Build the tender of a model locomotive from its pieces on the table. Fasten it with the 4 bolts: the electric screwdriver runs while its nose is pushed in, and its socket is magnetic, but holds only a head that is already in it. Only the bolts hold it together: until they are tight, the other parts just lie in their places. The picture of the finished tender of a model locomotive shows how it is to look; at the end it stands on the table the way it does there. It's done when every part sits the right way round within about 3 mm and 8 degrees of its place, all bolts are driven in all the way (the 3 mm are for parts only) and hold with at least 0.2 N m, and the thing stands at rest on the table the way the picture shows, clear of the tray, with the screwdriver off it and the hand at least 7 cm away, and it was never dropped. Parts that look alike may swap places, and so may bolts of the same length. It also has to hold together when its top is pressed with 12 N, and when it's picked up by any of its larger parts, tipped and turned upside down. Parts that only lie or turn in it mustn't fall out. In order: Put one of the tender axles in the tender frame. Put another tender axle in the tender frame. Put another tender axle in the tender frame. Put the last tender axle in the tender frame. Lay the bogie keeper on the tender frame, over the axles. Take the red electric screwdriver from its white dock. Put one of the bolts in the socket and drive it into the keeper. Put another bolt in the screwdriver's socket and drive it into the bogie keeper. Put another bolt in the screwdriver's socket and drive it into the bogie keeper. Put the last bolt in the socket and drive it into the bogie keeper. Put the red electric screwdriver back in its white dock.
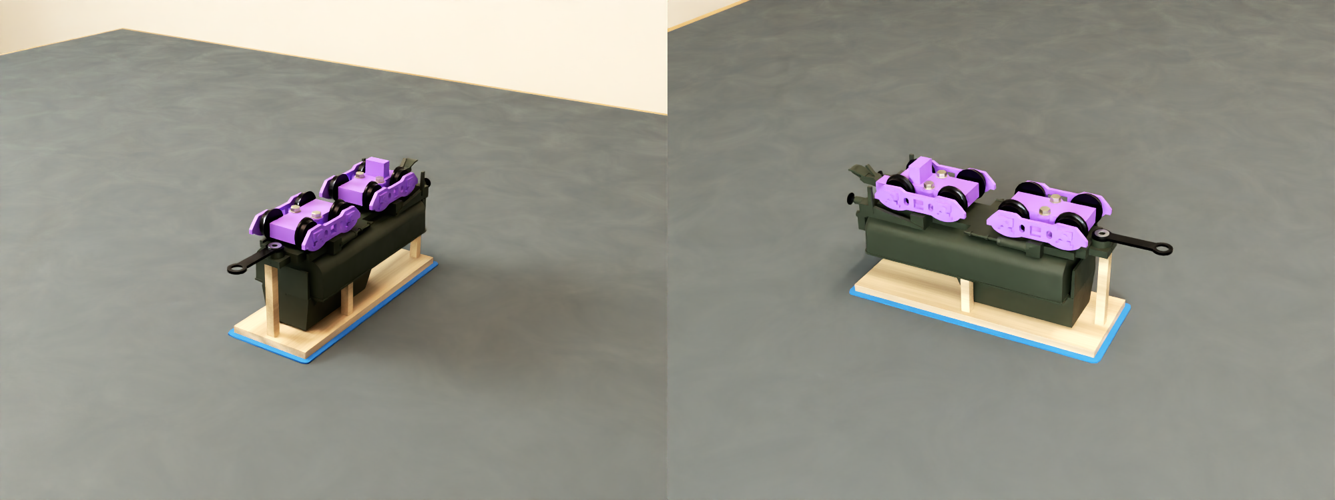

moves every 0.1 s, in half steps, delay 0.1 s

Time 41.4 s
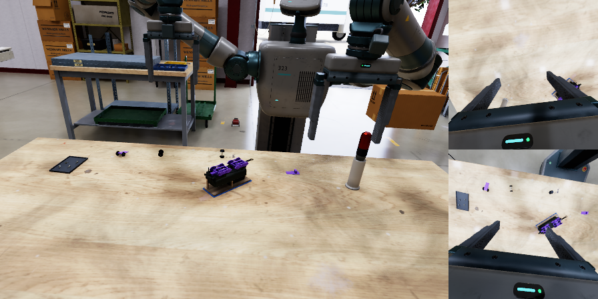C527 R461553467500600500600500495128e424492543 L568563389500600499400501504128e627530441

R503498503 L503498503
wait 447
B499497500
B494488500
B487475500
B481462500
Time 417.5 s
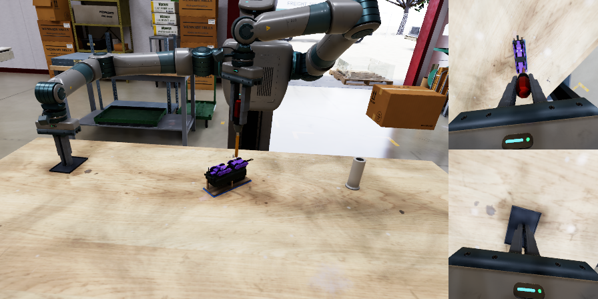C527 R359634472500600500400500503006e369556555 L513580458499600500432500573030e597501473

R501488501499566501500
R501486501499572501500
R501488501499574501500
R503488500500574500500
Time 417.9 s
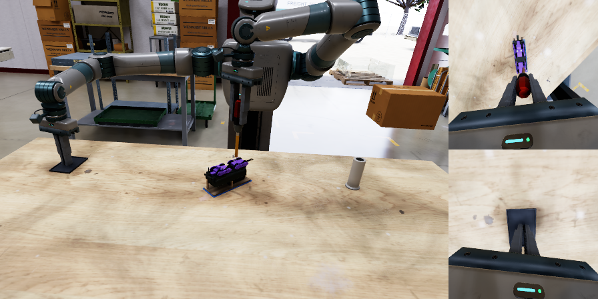C527 R359632472500600500408500540006e369556556 L513580458499600500432500573030e597501473

R504490501500576500500
R504490501500576500500
R506490506500574500500
R507490504500574500500
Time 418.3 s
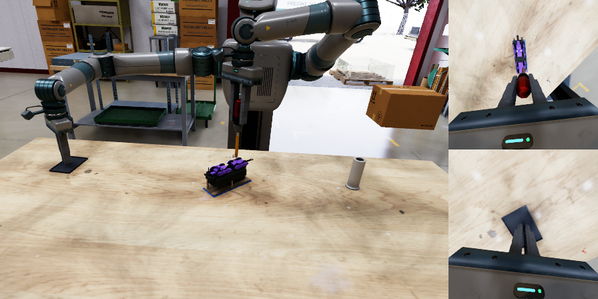C527 R359631471500600500436500577006e369556556 L513580458499600500432500573030e597501473

R508492506500574500500
R511494506500574500500
R511498506500572500500
R511502506500566500500
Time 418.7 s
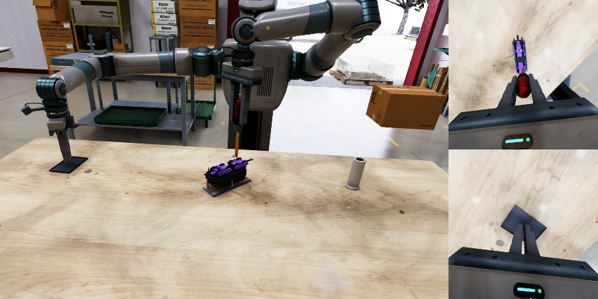C527 R360630472499600500476500597006e369556557 L513580458499600500432500573030e597501473

R507506504500546500500
R506510503
R504512501
R503512500
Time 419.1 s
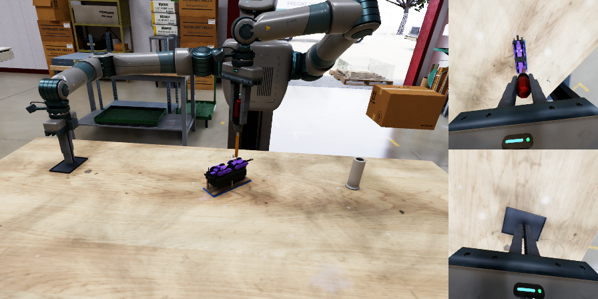C527 R361632472499600500501500600006e369556557 L513580458499600500432500573030e597501473

hold
R500502500500500500504
hold
R501498501500500500503
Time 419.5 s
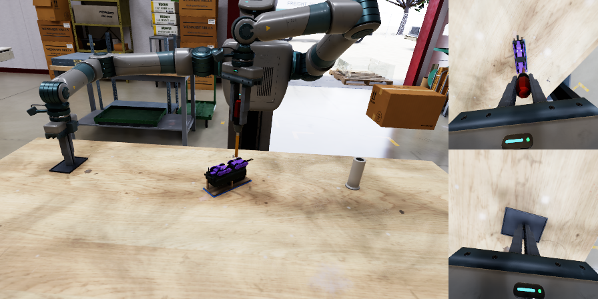C527 R361634472499600500501500600010e369557557 L513580458499600500432500573030e597501473

hold
R500496503
R500490503
R500482503
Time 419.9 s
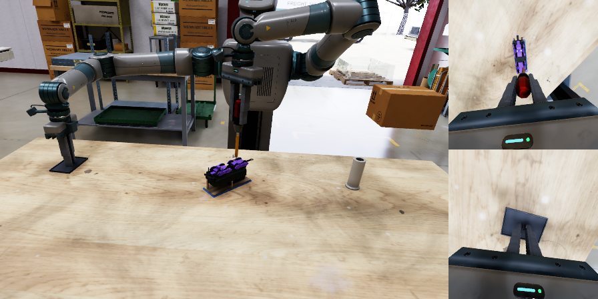C527 R361633472500600500501500600013e369557557 L513580458499600500432500573030e597501473

R501478501
R501478501500498500500
R501484501500480503500
R500488503500456503500
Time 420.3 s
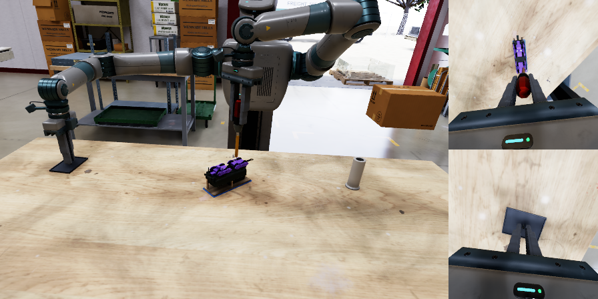C527 R361630472499600500499500600013e369556557 L513580458499600500432500573030e597501473

R500494503500438503500
R499496501500432503500
R500498500501432504500
R500498500501432504500
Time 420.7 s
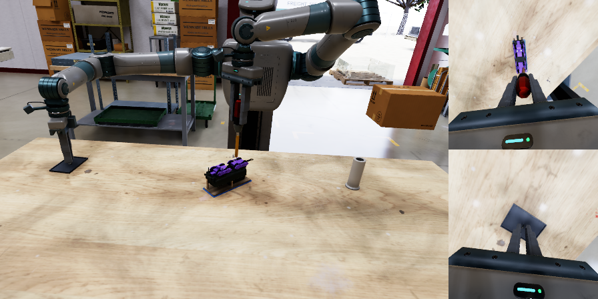C527 R360630472497600500461499592013e369556557 L513580458499600500432500573030e597501473

R501496501501432504500e500494494
R501496501500432503500
R500496503500432503500
R499496501503432503500
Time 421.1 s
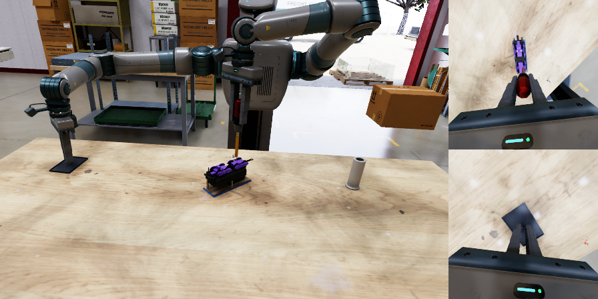C527 R360630472496600499427497568013e369555558 L513580458499600500432500573030e597500473

R499496501503432503500
R500496500503432503500
R500496503503432503500
R501496501503432503500
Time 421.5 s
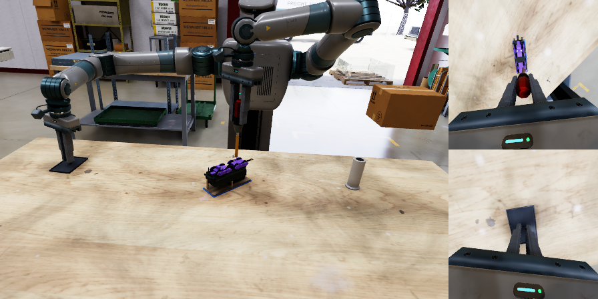C527 R360630472494600499405495532013e369555557 L513580458499600500432500573030e597500473

R500496503504432504500
R500496500504432504500
R499496501504432504500
R499498501506432503500
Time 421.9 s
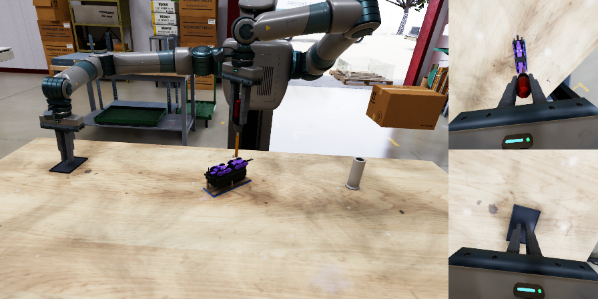C527 R359630472492600499401492491013e369555557 L513580458499600500432500573030e597500473

R499498501506432503500
R499498501506432503500
R499498501506432503500
R500496503506432503500
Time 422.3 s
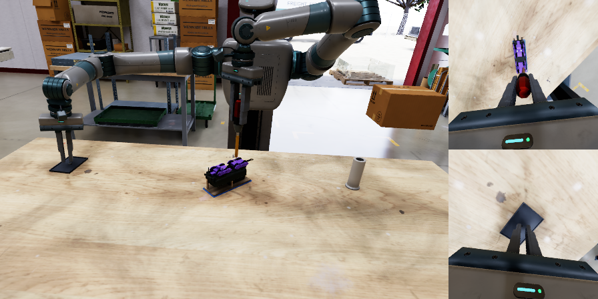C527 R358630472491600499413492451013e369556557 L513580458499600500432500573030e597500473

R500496503506432503500
R499494501506432503500
R499496501507432504500
R499496501507432504500
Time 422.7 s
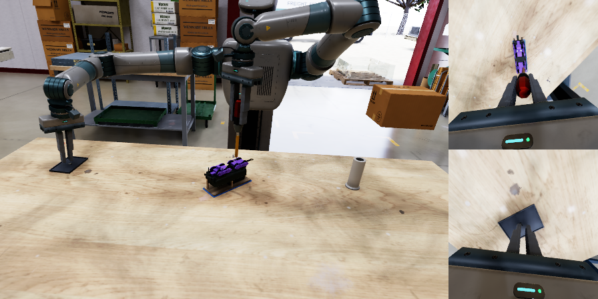C527 R358630472490599499441493420013e369556558 L513580458499600500432500573030e597500473

R500496503508432503500
R497496503508434503500
R497496503508434503500
R499496501508436503500
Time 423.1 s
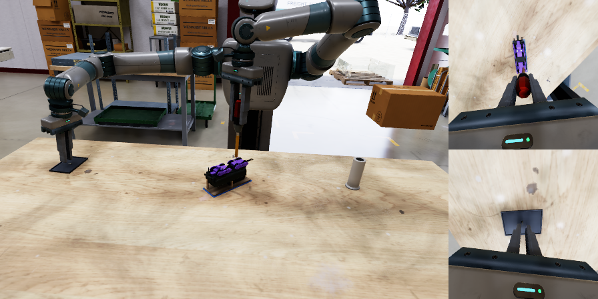C527 R357629472488599500478497402013e369556557 L513580458499600500432500573030e597500473

R501496501506452503500
R501496501
hold
hold
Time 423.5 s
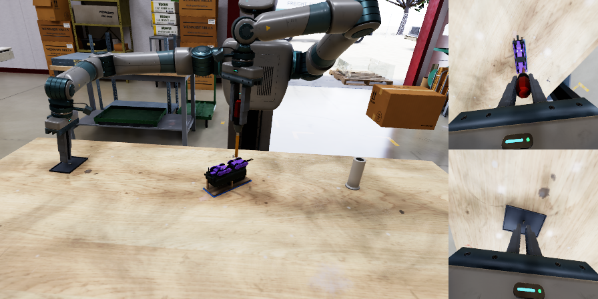C527 R357629472487599500499500400013e369556557 L513580458499600500432500573030e597500473

hold
hold
hold
hold
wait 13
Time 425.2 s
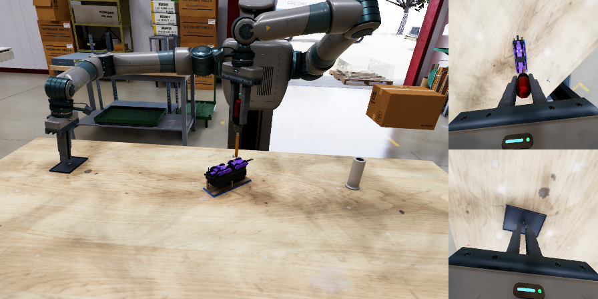C527 R357629472487599500499500400013e369556557 L513580458499600500432500573030e597500473

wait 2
R501498501
R500502503500498500500
R499506501500494500500
R499510501501492501500
R497510503501492501500
R499510501
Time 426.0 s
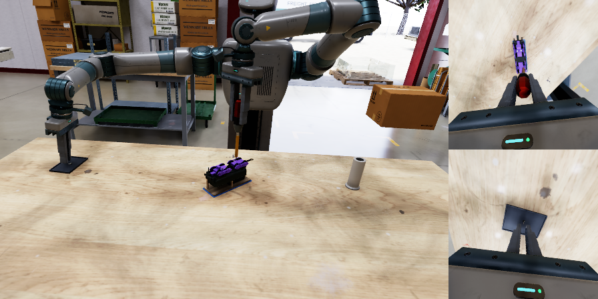C527 R356631472486599500502500400013e369556557 L513580458499600500432500573030e597500473

R499508501
R501504501
R501502501
hold
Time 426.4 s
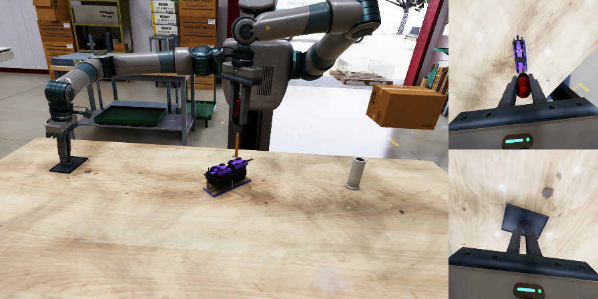C527 R356633472486599500504501400013e369557557 L513580458499600500432500573030e597500473

R501500501
R501500501
R501502501
R503504503
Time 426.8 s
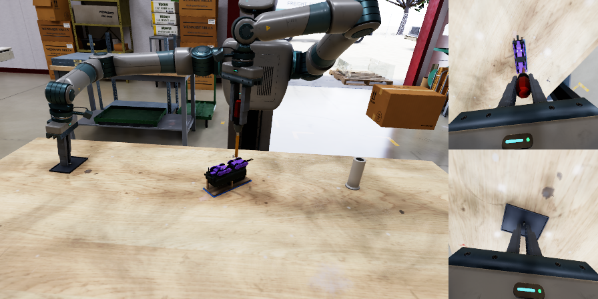C527 R356633472486599500504501400012e369557557 L513580458499600500432500573030e597500473

R503506503
R501498501
hold
hold
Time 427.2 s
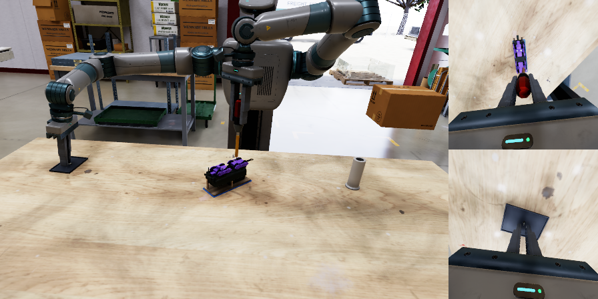C527 R356633472486599500504500400012e369557557 L513580458499600500432500573030e597500473

hold
hold
hold
hold
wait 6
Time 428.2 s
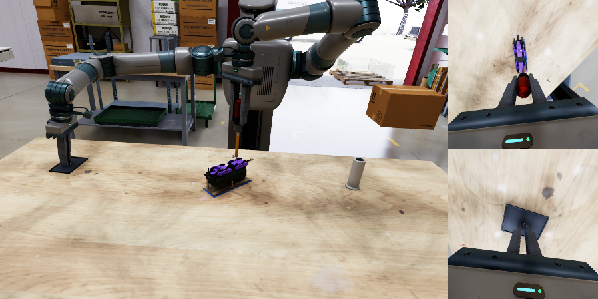C527 R356633472486599500504501400012e369557557 L513580458499600500432500573030e597500473

hold
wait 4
R501498501500500500497
R504498501
R508498503
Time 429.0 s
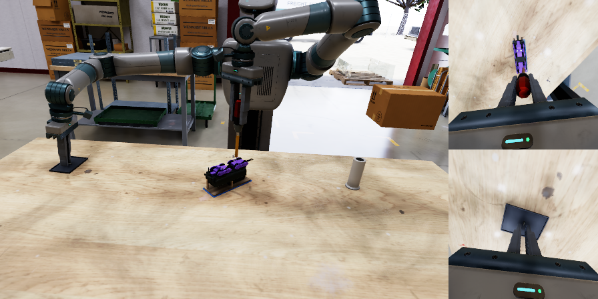C527 R356633472486599500504501400009e369557557 L513580458499600500432500573030e597500473

R510498501
hold
hold
R504500501500498500503
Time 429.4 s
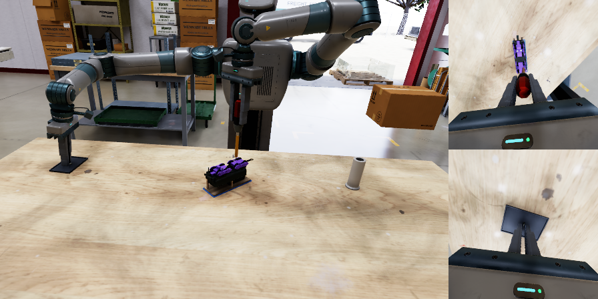C527 R357633472486599500504501400009e369557557 L513580458499600500432500573030e597500473

R501500501500498500503
R501500501500500500497
R501500501500500500497
R501500501500500500503
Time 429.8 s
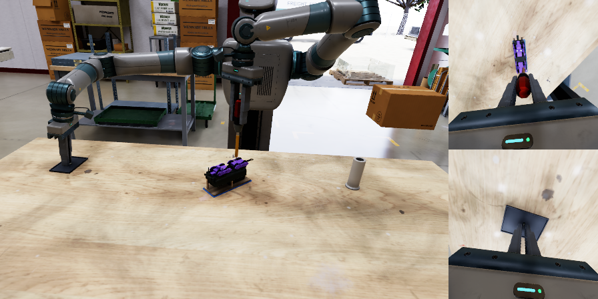C527 R357633472486599500504501400004e369557557 L513580458499600500432500573030e597500473

hold
R501500501500500500497
hold
hold
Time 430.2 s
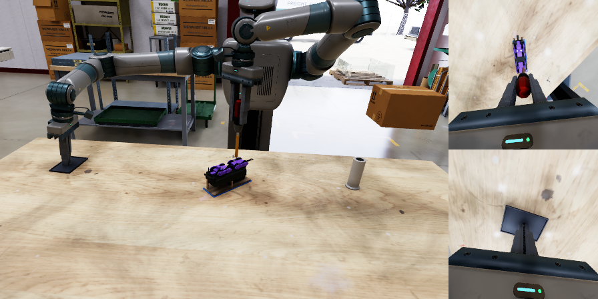C527 R357633472486599500504501400002e369557557 L513580458499600500432500573030e597500473

hold
hold
R500500503500500500506
hold
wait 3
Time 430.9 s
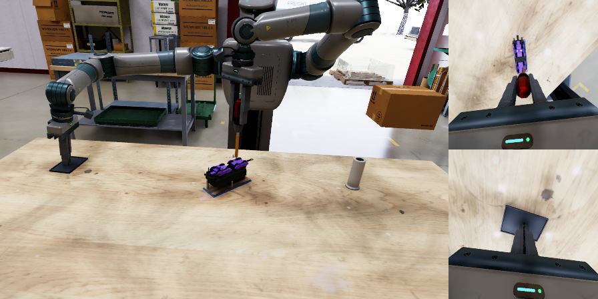C527 R357633472487599500504500400002e369557557 L513580458499600500432500573030e597500473

hold
hold
hold
hold
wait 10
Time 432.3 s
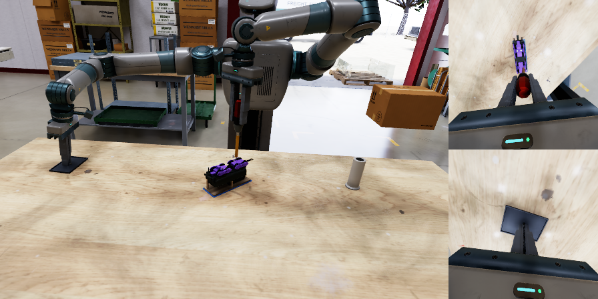C527 R357633472487599500504500400002e369557557 L513580458499600500432500573030e597500473

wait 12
L501498501
L503500500
L503502500
L504502499
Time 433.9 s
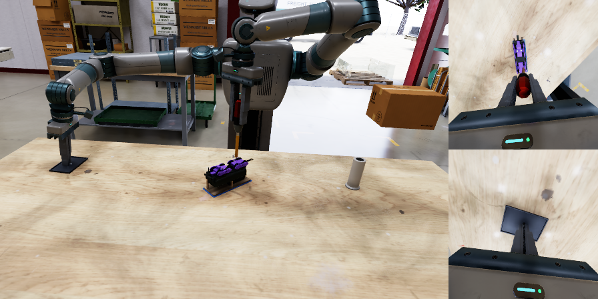C527 R357633472487599500504500400002e369557557 L513580458499600500432500573030e597501473

L504502499
L503502500
L503502503
L503502503
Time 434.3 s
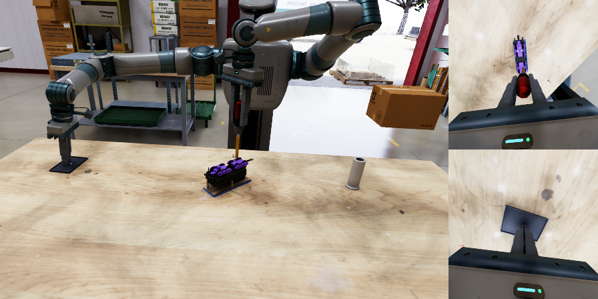C527 R357633472487599500504500400002e369557557 L514581457499600500432500573030e597501472

hold
L503500503
L503500503
L501502504
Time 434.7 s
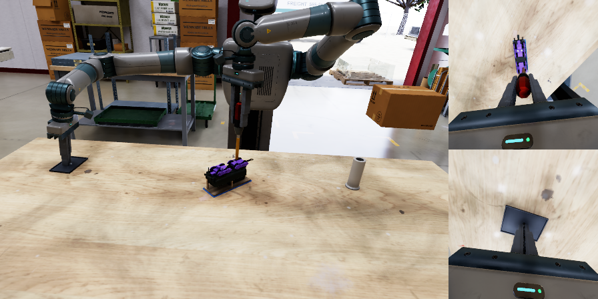C527 R357633472487599500504500400002e369557557 L514582458499600500432500573030e598502472

hold
L500502503
hold
L500502503
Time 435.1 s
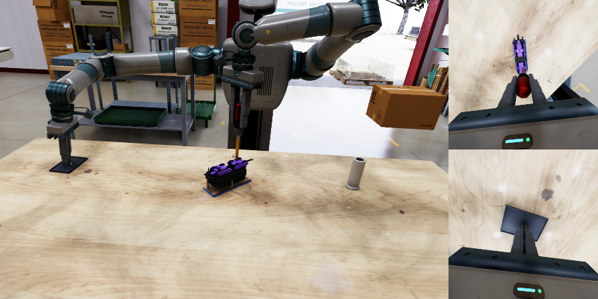C527 R357633472487599500504500400002e369557557 L514583458499600500432500573030e597502472

L501502504
R501498501 L501496501
hold
hold
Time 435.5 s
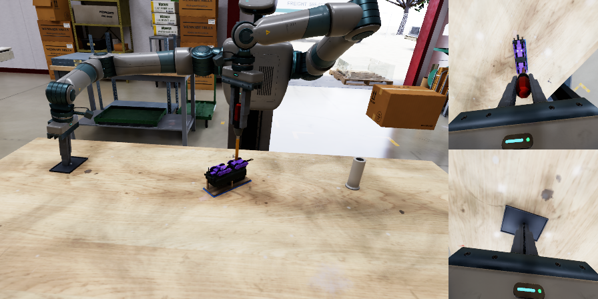C527 R357633472487599500504500400002e369557557 L514583458499600499432500573030e597502472

L503496503
hold
hold
hold
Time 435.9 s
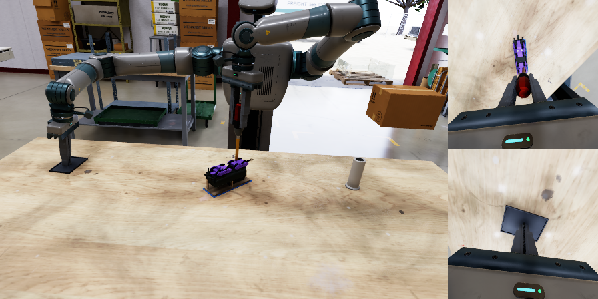C527 R357633472487599500504501400002e369557557 L514583458499600499432500573030e597502472

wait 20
L500498503
hold
hold
L501498501
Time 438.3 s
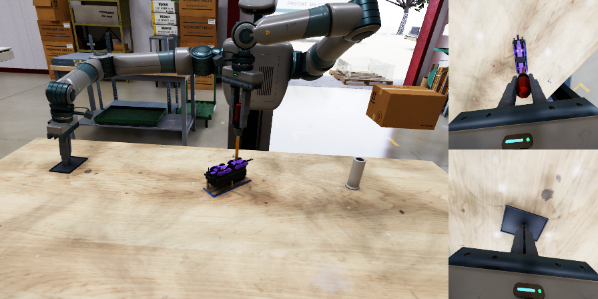C527 R357633472487599500504501400002e369557557 L513583458499600499432500573030e597502472

hold
L504498501
L503498503
hold
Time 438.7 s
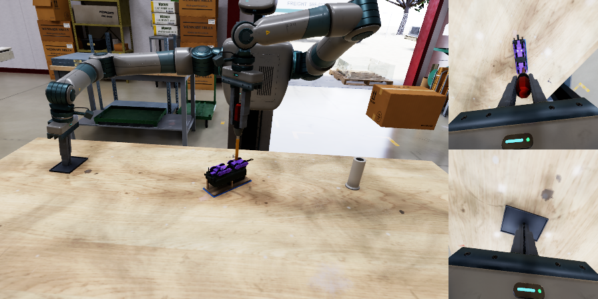C527 R357633472487599500504501400002e369557557 L514583458499600500432500573030e597502472

hold
L501500501
hold
hold
hold
